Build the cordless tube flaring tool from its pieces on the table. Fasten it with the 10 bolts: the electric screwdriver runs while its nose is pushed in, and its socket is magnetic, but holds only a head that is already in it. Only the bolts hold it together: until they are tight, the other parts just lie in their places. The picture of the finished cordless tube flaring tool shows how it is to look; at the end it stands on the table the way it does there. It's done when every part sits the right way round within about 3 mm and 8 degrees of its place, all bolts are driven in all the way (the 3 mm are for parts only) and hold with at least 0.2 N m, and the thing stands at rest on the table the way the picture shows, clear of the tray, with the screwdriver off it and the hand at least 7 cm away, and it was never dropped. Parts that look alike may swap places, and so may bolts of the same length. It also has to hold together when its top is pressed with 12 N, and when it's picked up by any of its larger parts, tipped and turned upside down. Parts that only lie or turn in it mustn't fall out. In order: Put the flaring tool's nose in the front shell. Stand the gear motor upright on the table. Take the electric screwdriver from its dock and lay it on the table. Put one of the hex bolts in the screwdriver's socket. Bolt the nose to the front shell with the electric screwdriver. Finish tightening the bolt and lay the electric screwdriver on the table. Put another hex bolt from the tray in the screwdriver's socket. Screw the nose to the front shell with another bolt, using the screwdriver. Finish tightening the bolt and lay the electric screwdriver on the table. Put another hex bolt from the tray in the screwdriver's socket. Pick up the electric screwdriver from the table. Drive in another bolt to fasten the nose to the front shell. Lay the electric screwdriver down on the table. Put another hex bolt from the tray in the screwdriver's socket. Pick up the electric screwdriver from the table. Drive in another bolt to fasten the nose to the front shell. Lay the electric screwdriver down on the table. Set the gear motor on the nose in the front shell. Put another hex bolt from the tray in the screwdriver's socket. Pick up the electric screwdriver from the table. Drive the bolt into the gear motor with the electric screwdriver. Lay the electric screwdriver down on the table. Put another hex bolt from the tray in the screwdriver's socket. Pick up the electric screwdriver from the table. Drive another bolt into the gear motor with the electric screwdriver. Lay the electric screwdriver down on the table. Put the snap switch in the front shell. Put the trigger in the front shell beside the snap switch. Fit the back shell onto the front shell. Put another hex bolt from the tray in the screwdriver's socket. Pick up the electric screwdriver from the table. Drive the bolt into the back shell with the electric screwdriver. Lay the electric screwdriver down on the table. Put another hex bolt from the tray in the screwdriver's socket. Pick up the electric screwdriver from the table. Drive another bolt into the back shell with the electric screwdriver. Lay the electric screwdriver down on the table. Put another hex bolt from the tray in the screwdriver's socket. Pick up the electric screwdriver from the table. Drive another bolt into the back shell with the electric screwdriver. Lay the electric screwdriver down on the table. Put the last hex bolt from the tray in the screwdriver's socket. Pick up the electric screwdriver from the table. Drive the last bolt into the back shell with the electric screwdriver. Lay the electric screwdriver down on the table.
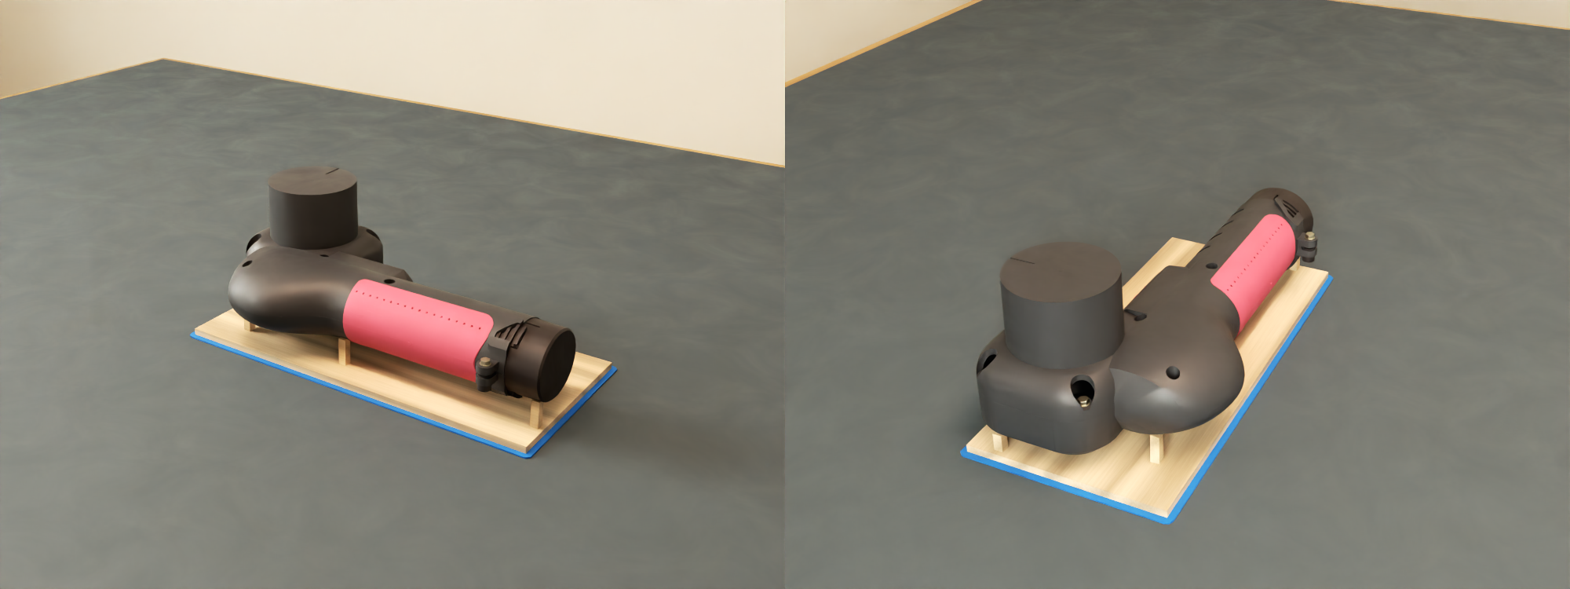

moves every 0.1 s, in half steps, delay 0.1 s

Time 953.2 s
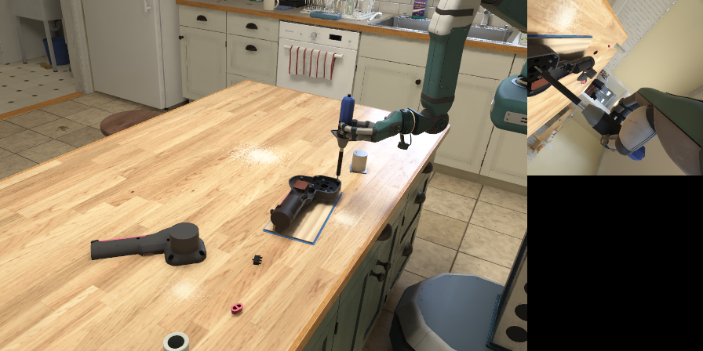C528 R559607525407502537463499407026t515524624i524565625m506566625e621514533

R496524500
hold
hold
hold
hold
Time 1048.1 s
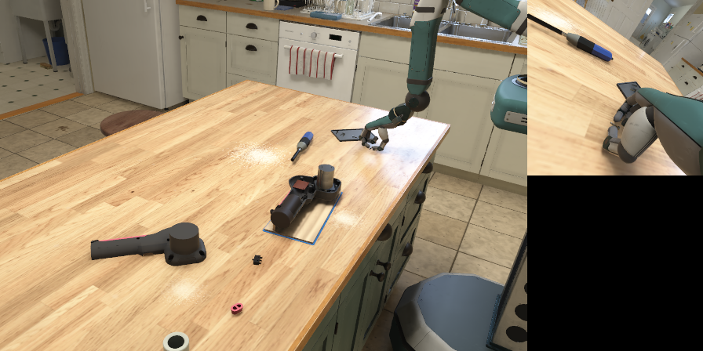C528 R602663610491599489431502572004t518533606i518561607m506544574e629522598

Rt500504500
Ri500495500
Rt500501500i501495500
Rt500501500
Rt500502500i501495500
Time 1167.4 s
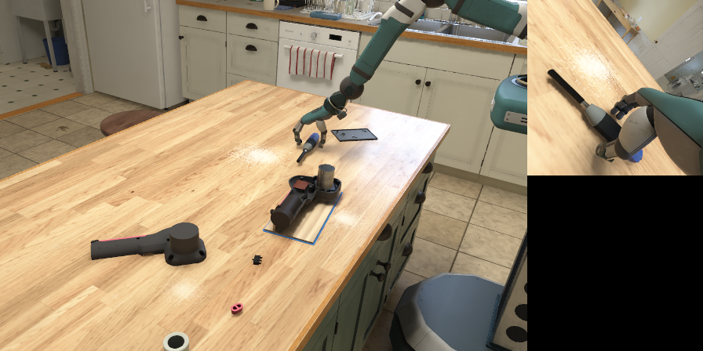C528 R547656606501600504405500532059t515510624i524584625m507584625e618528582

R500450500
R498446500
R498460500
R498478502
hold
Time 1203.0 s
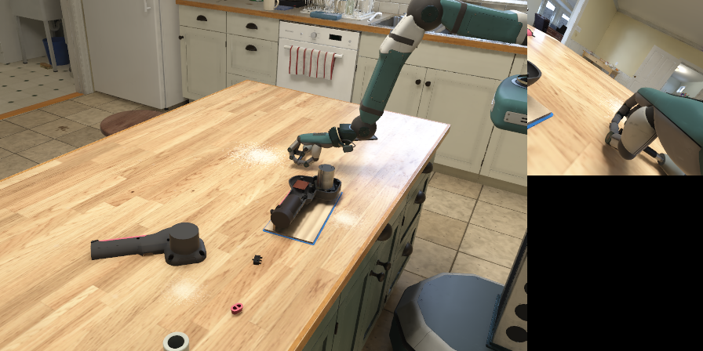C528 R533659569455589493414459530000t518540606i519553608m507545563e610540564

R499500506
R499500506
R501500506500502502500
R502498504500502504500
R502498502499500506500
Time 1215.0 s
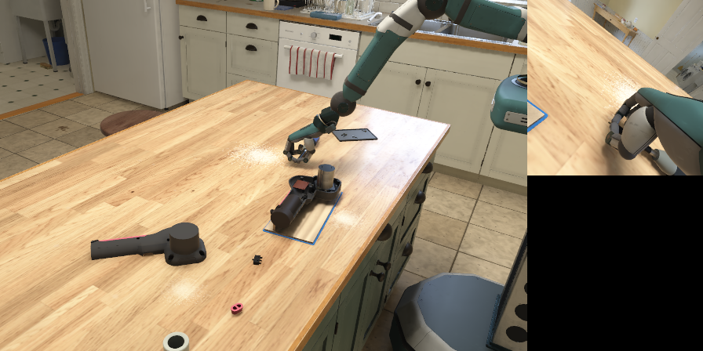C528 R534659571498599483407505537000t518540606i519553608m507545563e612533565

R498500502496502478500
R498500502496504478500
R498500502496502478500
R500500502496502478500
R500500502496502478500
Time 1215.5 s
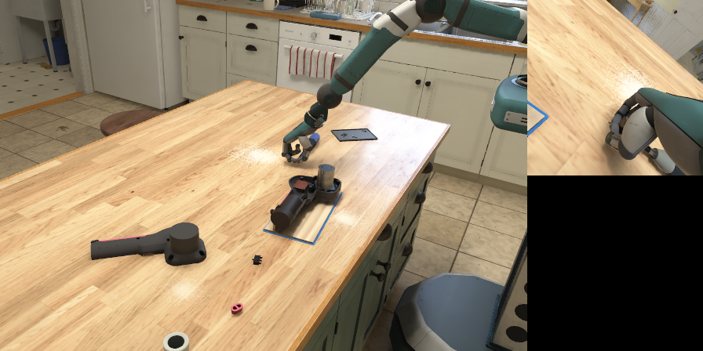C528 R535659571516597479411523538000t518540606i519553608m507545563e611536565

R500500502496502480500
R500500502496500480500
R500500502496500478500
R500502502497500484500
R500500502499500492500
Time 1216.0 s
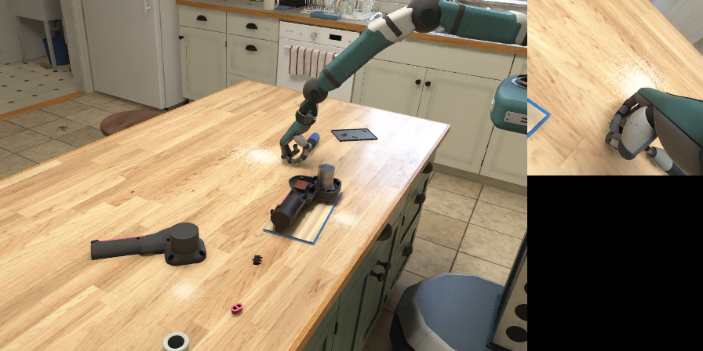C528 R535659571536590475418543538000t518540606i519553608m507545563e609544566

hold
hold
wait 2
Ri500496498
Rt500504498
R498500500
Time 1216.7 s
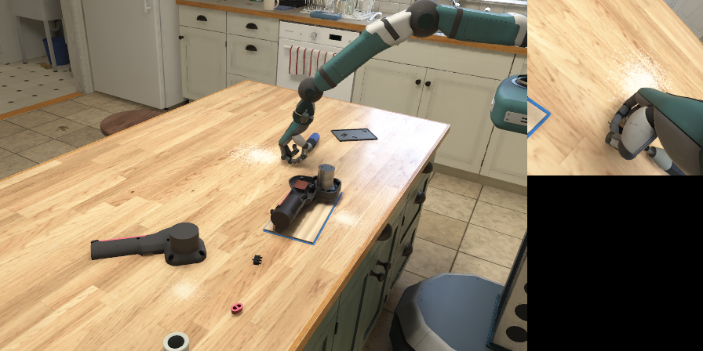C528 R535659571538589475419545538000t518540606i519553608m507545563e609545566

R496500496t500503498i500497498
R497500492m500500501
R497500494
Ri501497499
hold
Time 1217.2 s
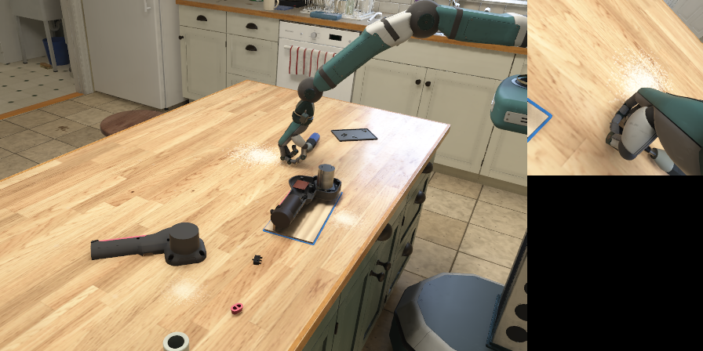C528 R535659570538589475419545538000t517540606i519553608m507545564e609545565

R500500500500498500500m500499501
hold
hold
hold
Rt501502499i500498499
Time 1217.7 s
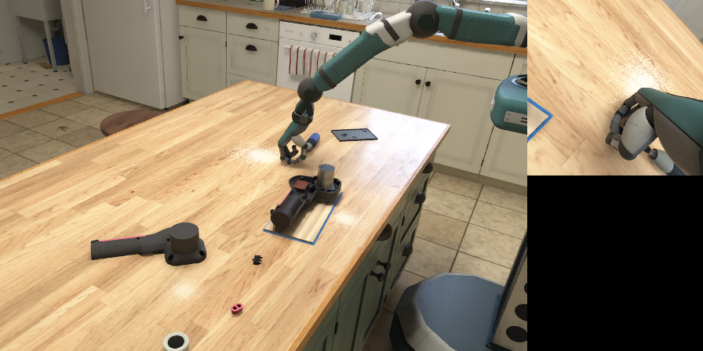C528 R535659570538589476419545537000t517540606i520553608m507544565e609545565

Rt500501500i500499500
Rt500499500i500501500
Rt500496500i500504500
Rt500494501i500507500
Rt500493500i499507500m500499504
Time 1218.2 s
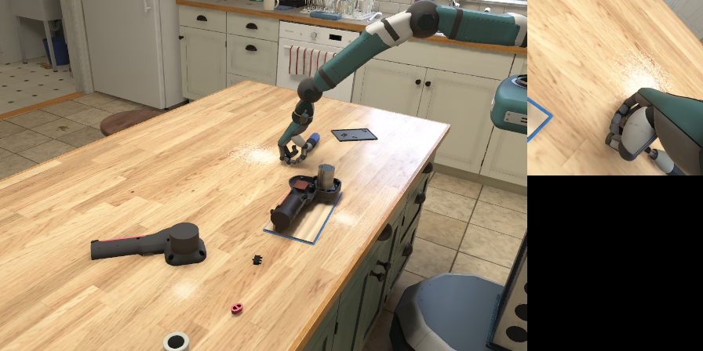C528 R535659570538589476419545537000t517538606i519555608m507544565e609545565

Rt500496500m500500506
Rm500500506
Rm500500505
Rm500500504
R500498500
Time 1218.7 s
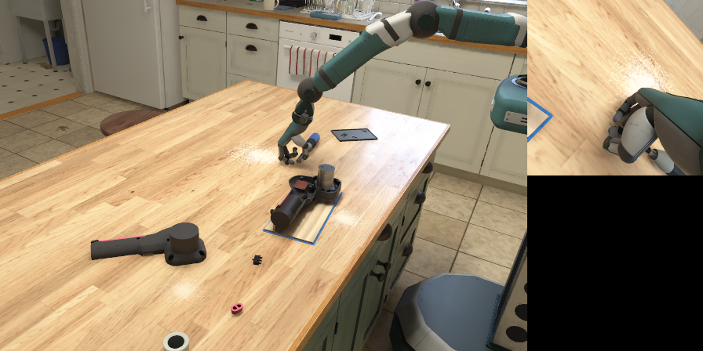C528 R535659570538589476419545537004t517533606i519561608m507543573e609545565

R498492502
R496486504
R496488504
hold
hold
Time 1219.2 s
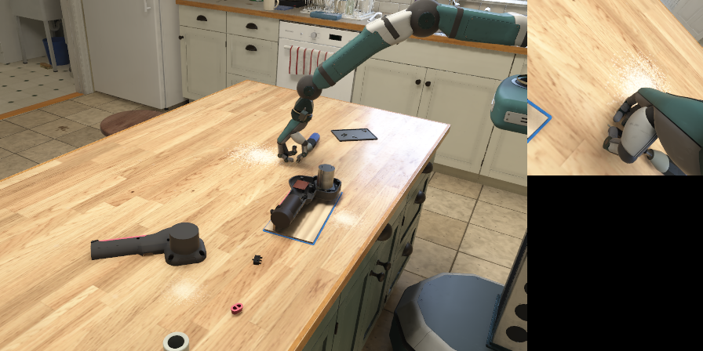C528 R534657571538589476419545537004t517533606i519561608m507543574e609544565

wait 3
R502496502
R505478510500502500500
R508460523500502504500
R516454546503500512500
R524458568508498521500
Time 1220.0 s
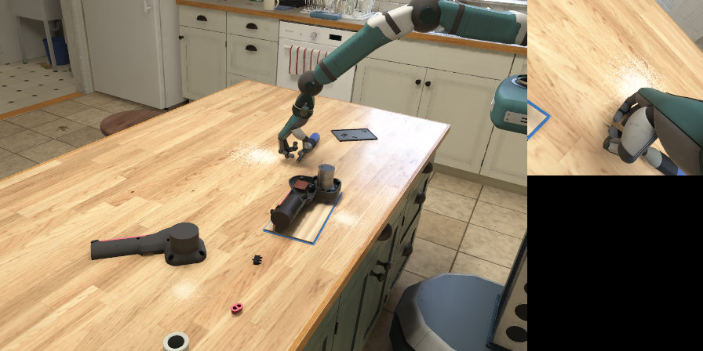C528 R535652574536590476418543538004t517533606i519561608m507544574e611536568

R535464583512496527500
R542472590517494532500
R546478590521492534500
R542484588523492532500
R535492575520496526500
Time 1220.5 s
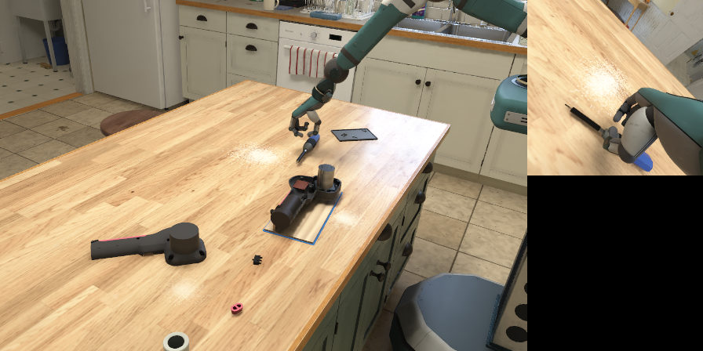C528 R544644596511599490409514538004t517533606i519561608m507544574e620519577

R529500561515500517500
R518508544509502509500
R511514531
R504510518502502500500
hold
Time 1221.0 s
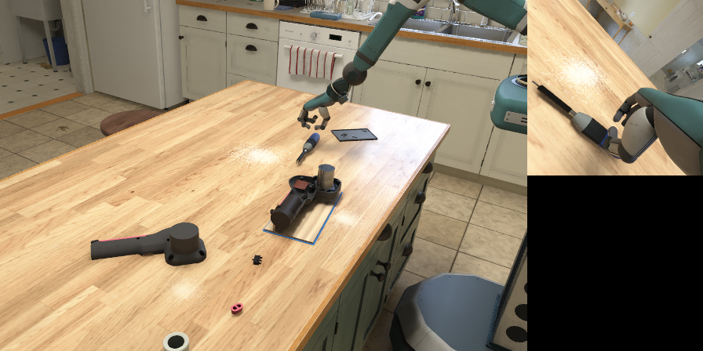C528 R549645608500600500408500538004t517533606i519561608m507544574e622519582

R502500500
hold
hold
hold
Rt501498504i499504505m499500503
Rt501487513i499516514m499504520
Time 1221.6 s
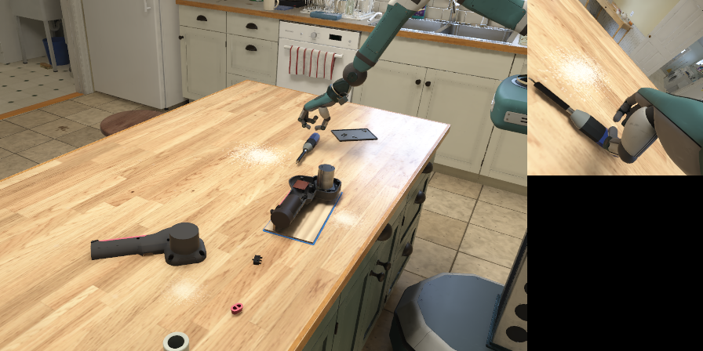C528 R549645609500600500408500539004t517533606i518561608m507543574e622519582

Rt500472518i501533517m498526543
Rt501461513i503538510m499549546
Rt499470505i505524502m499557529
Rt497482499i505509499m502534509
Rt497492498i504505499m502520500
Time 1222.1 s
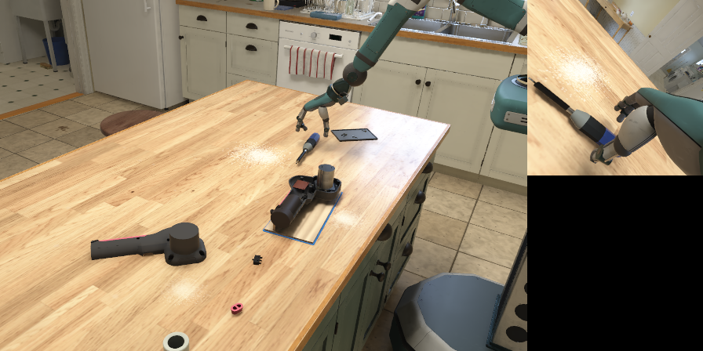C528 R549645609500600500408500539084t518495625i520601625m504587625e622519582

Ri502504499
hold
hold
hold
hold
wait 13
